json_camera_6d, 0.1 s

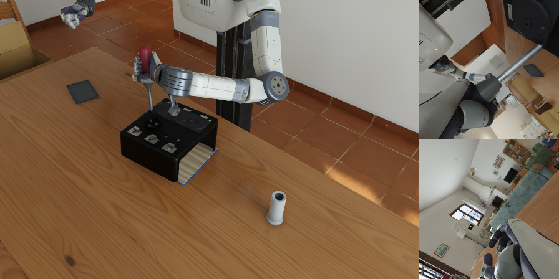R -494 -467 1342, 62 39 -69, -78 41 -47, 3, tips 17 34 107, 18 60 108, 7 43 74, -10 40 66, -21 39 59. L -252 -214 1109, -97 -8 21, -22 52 -83, 0, tips 37 -65 102, 20 -35 72, 6 -33 72, -8 -28 68, -21 -28 65. Base. Camera 1611, 0 -75 -66
{"right": {"position": [-0.494, -0.467, 1.342], "rotation": [-0.103, -0.825, -0.555, -0.781, 0.413, -0.469], "gripper": 0.003, "thumb": [0.017, 0.034, 0.107], "index": [0.018, 0.060, 0.108], "middle": [0.007, 0.043, 0.074], "ring": [-0.010, 0.040, 0.066], "little": [-0.021, 0.039, 0.059]}, "left": {"position": [-0.252, -0.214, 1.109], "rotation": [0.045, 0.852, 0.522, -0.223, 0.518, -0.826], "gripper": 0.000, "thumb": [0.037, -0.065, 0.102], "index": [0.020, -0.035, 0.072], "middle": [0.006, -0.033, 0.072], "ring": [-0.008, -0.028, 0.068], "little": [-0.021, -0.028, 0.065]}, "base": [0.000, 0.000, 0.000]}

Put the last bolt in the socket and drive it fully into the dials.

{"right": {"position": [-0.494, -0.467, 1.343], "rotation": [-0.103, -0.825, -0.556, -0.780, 0.414, -0.470], "gripper": 0.003, "thumb": [0.017, 0.033, 0.107], "index": [0.018, 0.060, 0.108], "middle": [0.007, 0.044, 0.074], "ring": [-0.010, 0.041, 0.066], "little": [-0.022, 0.039, 0.059]}, "left": {"position": [-0.256, -0.215, 1.110], "rotation": [0.055, 0.846, 0.530, -0.223, 0.528, -0.820], "gripper": 0.000, "thumb": [0.034, -0.071, 0.098], "index": [0.021, -0.042, 0.053], "middle": [0.006, -0.045, 0.057], "ring": [-0.010, -0.044, 0.055], "little": [-0.022, -0.040, 0.045]}, "base": [0.000, 0.000, 0.000]}
